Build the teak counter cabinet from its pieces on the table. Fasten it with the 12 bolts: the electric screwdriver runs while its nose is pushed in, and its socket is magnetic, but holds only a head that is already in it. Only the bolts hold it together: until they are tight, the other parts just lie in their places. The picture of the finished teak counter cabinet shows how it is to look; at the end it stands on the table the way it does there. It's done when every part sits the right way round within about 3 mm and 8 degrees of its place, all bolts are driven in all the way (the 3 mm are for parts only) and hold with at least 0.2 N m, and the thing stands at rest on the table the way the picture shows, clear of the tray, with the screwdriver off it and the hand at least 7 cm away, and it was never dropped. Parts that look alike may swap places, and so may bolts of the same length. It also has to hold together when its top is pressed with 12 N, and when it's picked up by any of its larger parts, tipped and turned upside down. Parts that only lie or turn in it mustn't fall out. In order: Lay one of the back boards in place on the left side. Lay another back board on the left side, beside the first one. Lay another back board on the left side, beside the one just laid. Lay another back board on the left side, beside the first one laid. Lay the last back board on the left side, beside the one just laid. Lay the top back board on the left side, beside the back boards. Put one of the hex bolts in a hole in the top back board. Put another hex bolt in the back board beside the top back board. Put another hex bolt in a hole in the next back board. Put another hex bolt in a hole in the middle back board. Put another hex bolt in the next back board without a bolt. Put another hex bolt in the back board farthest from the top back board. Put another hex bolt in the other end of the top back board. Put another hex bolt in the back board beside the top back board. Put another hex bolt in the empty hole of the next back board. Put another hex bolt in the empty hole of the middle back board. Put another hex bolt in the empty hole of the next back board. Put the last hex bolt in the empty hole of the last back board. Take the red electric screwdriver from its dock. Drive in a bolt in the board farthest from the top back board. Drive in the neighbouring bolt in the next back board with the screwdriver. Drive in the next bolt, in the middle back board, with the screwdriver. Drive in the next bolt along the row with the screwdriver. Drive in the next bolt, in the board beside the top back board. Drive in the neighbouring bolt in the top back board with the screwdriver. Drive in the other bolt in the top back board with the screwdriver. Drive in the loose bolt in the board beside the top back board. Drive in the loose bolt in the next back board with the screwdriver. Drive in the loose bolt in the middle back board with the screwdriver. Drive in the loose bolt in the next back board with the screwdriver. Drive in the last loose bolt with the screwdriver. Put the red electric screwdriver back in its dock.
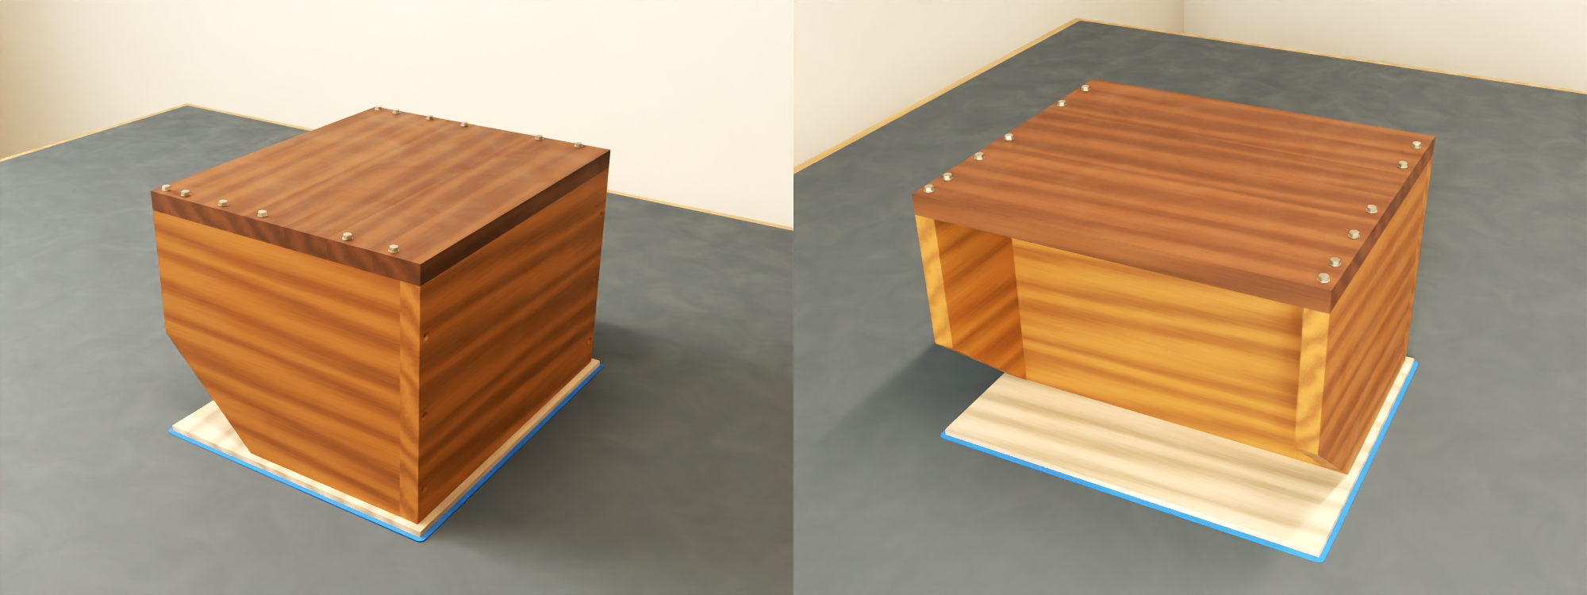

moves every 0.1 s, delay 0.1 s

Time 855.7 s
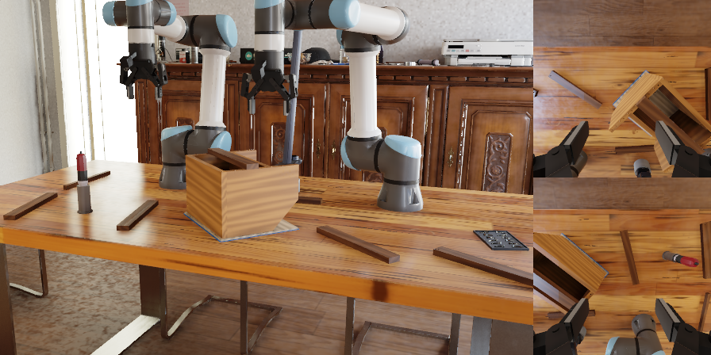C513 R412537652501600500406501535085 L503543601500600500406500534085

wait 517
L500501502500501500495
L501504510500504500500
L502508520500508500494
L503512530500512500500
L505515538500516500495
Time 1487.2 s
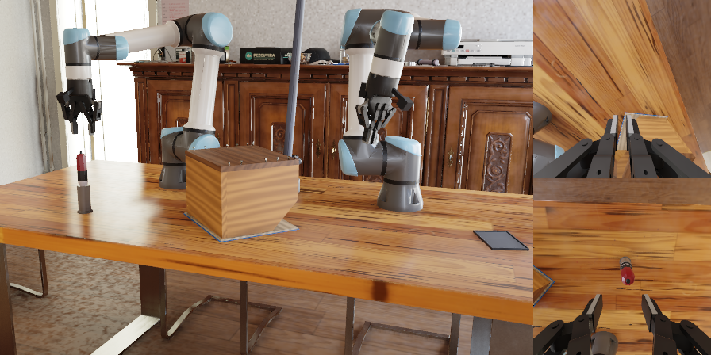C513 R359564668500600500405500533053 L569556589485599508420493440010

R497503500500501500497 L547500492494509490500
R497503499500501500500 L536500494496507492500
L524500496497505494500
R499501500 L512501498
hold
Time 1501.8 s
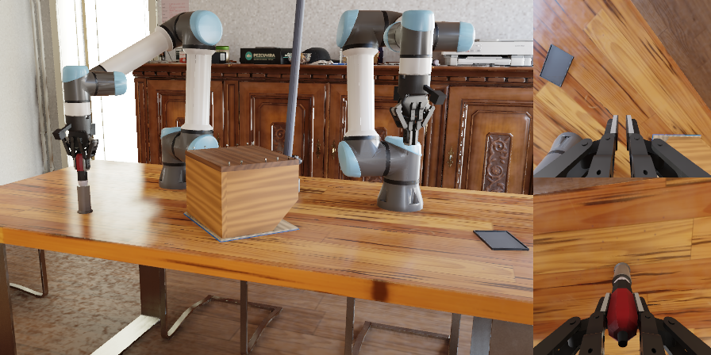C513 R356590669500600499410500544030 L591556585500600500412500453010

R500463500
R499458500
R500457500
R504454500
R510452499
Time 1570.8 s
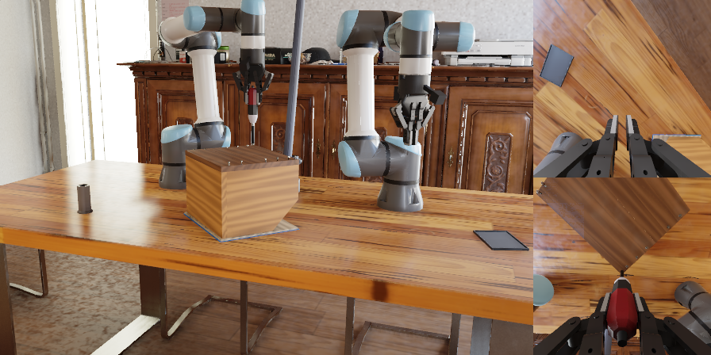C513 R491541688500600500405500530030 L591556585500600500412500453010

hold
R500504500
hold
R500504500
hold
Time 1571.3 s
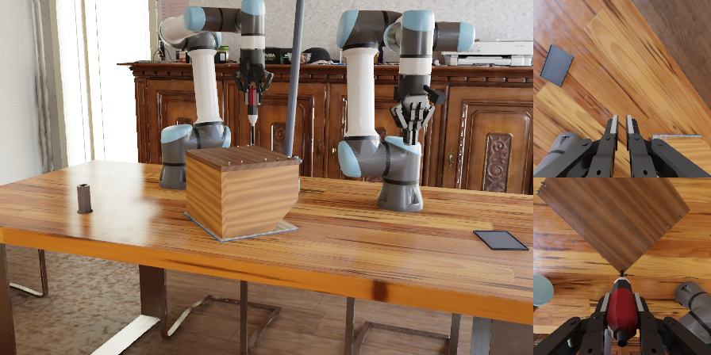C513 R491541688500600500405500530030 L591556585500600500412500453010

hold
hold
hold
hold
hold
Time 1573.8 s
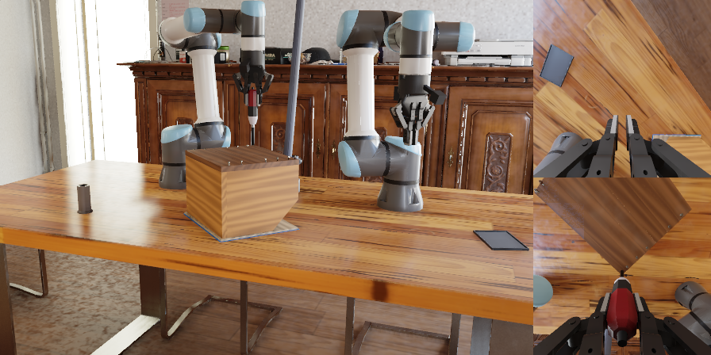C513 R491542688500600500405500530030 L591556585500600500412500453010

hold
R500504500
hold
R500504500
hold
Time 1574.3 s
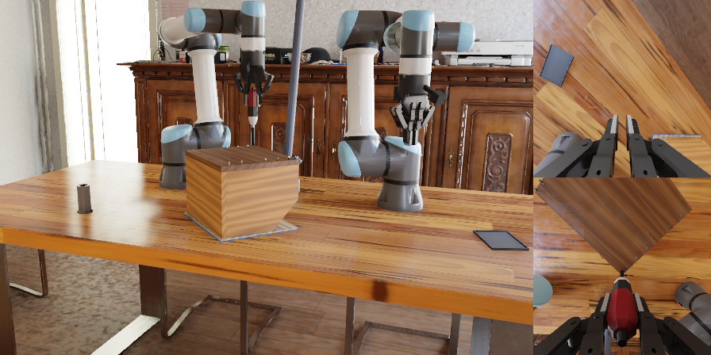C513 R491542688500600500405500530030 L591556585500600500412500453010

hold
hold
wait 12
R500502500
R499495500
R500486499
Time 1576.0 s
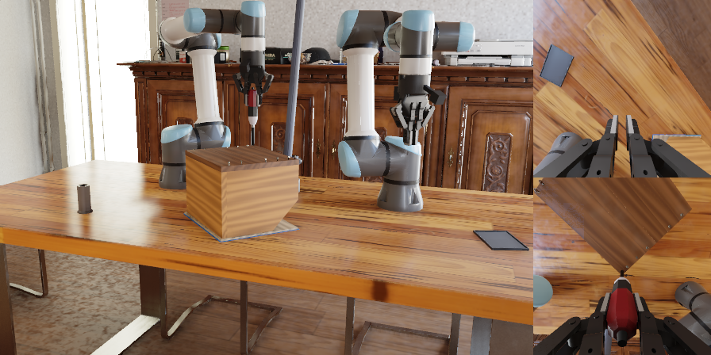C513 R491542688500600500405500530030 L591556585500600500412500453010

R502477495
R507472487
R514477473500500500500
R520486461
R522493456
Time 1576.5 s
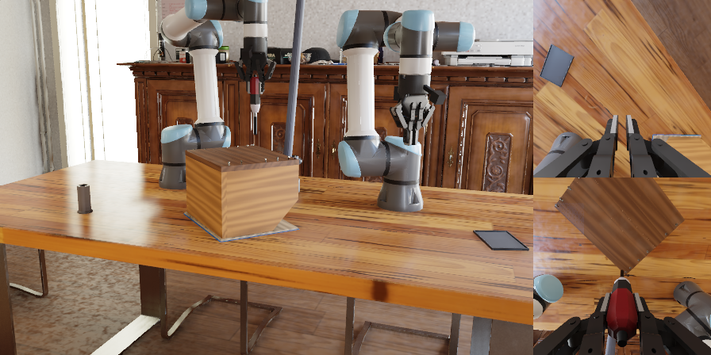C513 R494531682500600499405500530030 L591556585500600500412500453010

R523496455
R524498454
R525500454
R525500454
R525500454
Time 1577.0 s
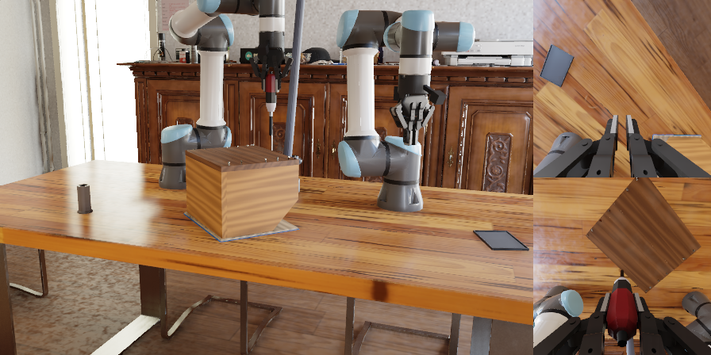C513 R506529657500600500405500530030 L591556585500600500412500453010

R524502455
R523505455
R521509460
R518513468
R511516480
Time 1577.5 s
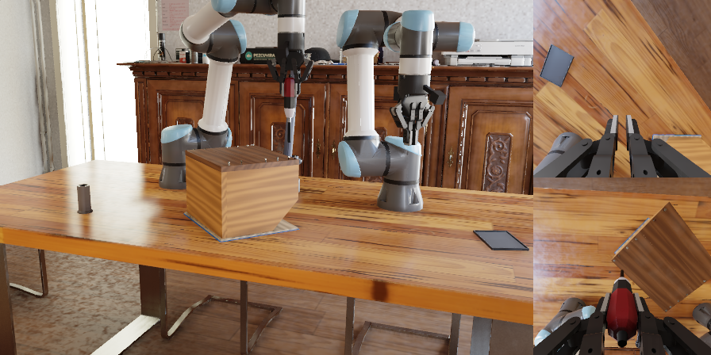C513 R519531633500600500405500530030 L591556585500600500412500453010

R504515492
R501509499
R500504501
R499500501
hold
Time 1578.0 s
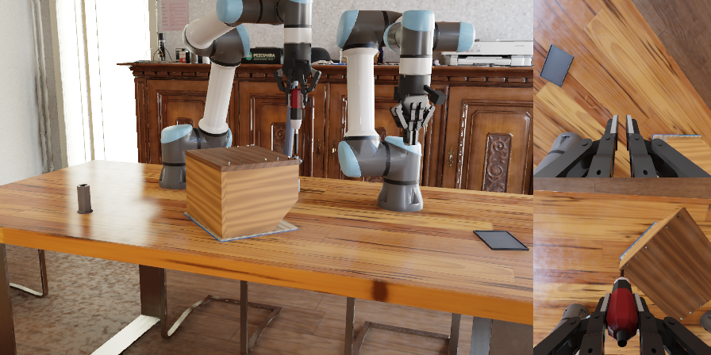C513 R522537628500600499405500530030 L591556585500600500412500453010

hold
hold
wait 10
R500501501
R499503501
R499504500
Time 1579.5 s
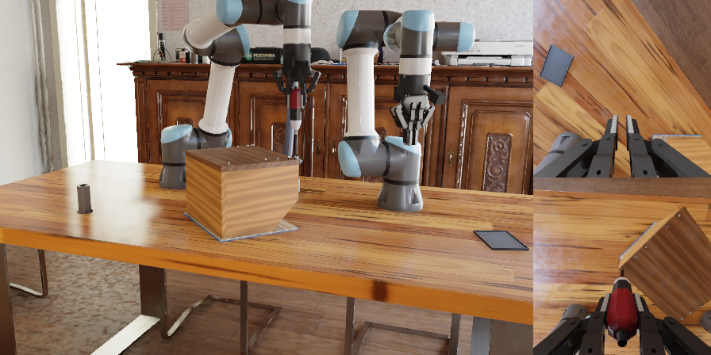C513 R522538628500600500405500530030 L591556585500600500412500453010

R500505500
R500506501
R500507500
R500506500
hold
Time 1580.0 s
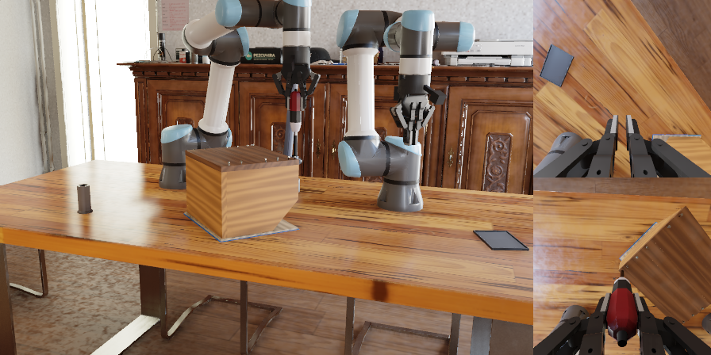C513 R522540628500600498405501530030 L591556585500600500412500453010

hold
hold
R500505500
R500506501
hold
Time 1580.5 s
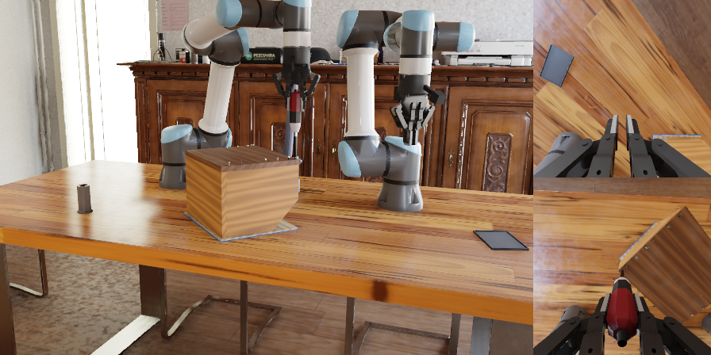C513 R522540628500600499405500530030 L591556585500600500412500453010

hold
R500505500
R500506500
hold
hold
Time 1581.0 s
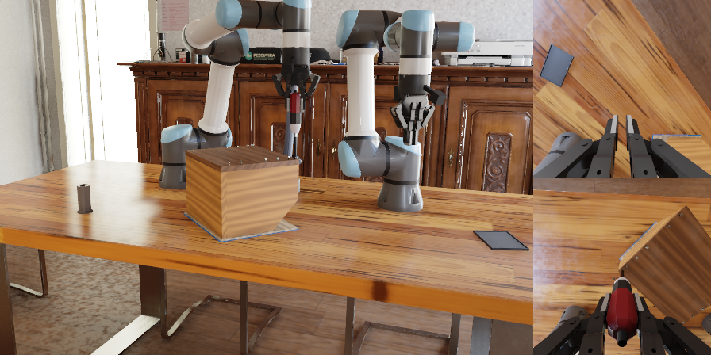C513 R522540628500600499405501530030 L591556585500600500412500453010

hold
hold
hold
hold
hold
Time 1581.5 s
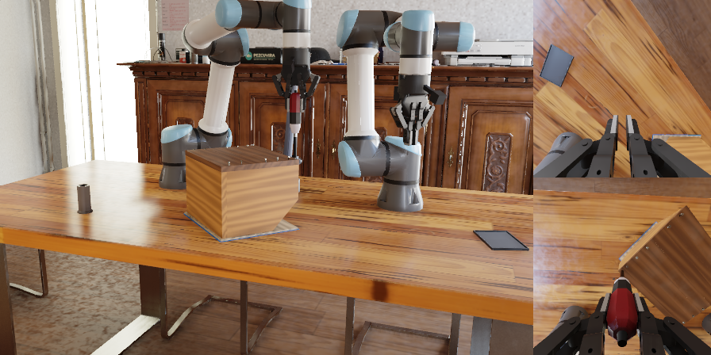C513 R522541628500600499405501530030 L591556585500600500412500453010

hold
hold
R501505500
R501506500
hold
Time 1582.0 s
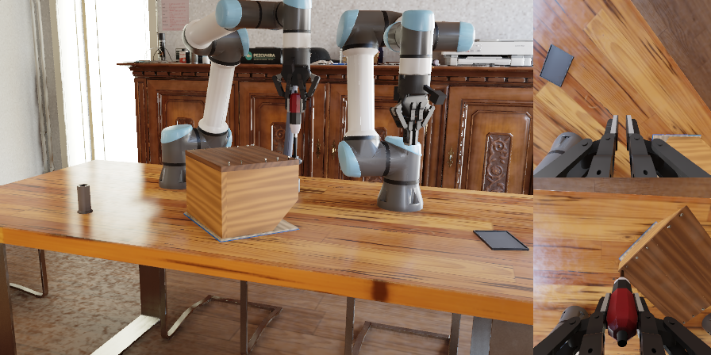C513 R522541628500600499405500530030 L591556585500600500412500453010

hold
R500505501
hold
R500505500
R500506500
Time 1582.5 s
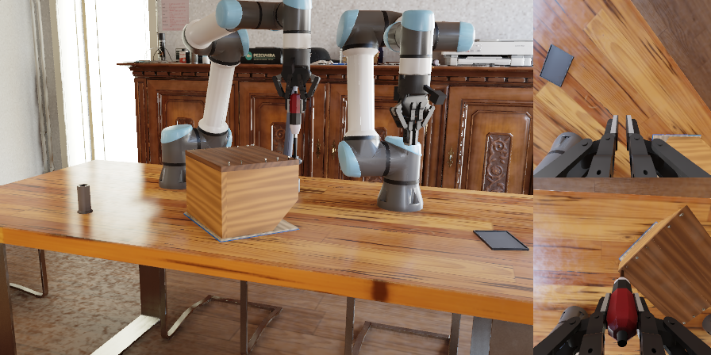C513 R522541628500600499405500530030 L591556585500600500412500453010

hold
hold
hold
R500506500
hold
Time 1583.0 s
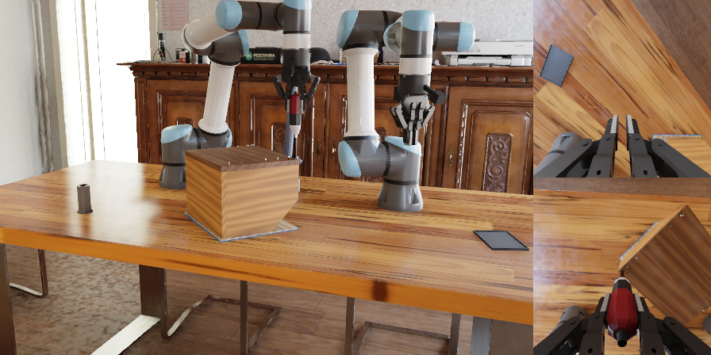C513 R522541628500600499405500530030 L591556585500600500412500453010

hold
hold
R500506501
hold
hold
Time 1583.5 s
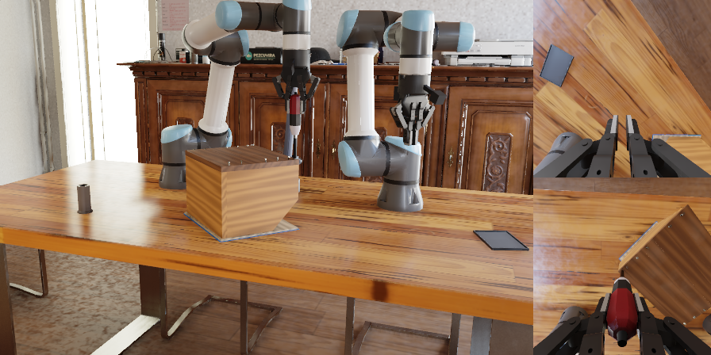C513 R522542628500600499405501530030 L591556585500600500412500453010

R501506500
hold
hold
hold
hold
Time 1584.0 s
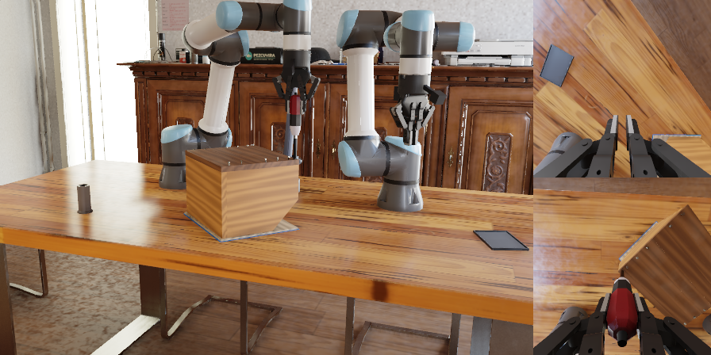C513 R522542628500600499405500530030 L591556585500600500412500453010

R500506500
hold
hold
hold
hold
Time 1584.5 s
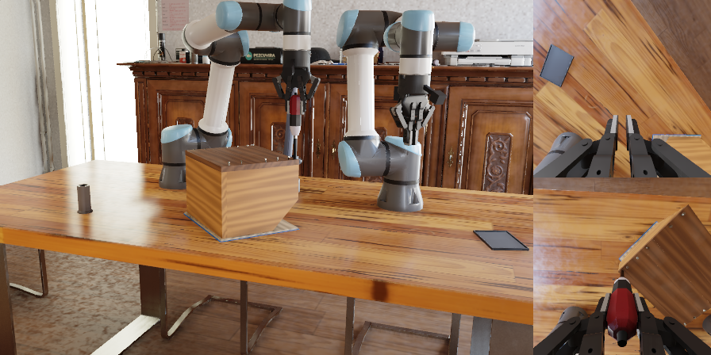C513 R522542628500600499405500530030 L591556585500600500412500453010

hold
hold
hold
hold
hold
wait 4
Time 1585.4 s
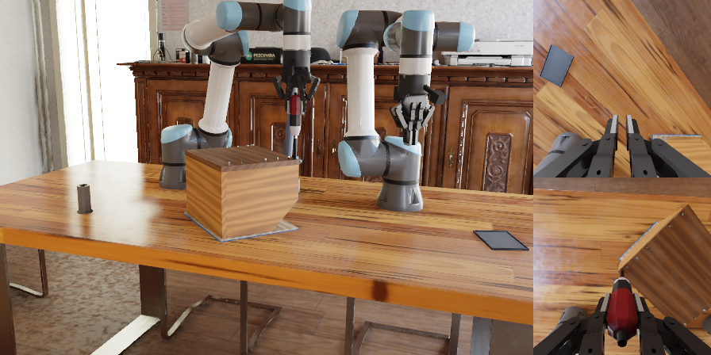C513 R522542628500600499405500530030 L591556585500600500412500453010

hold
hold
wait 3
R500501501
R500493501
R498488500
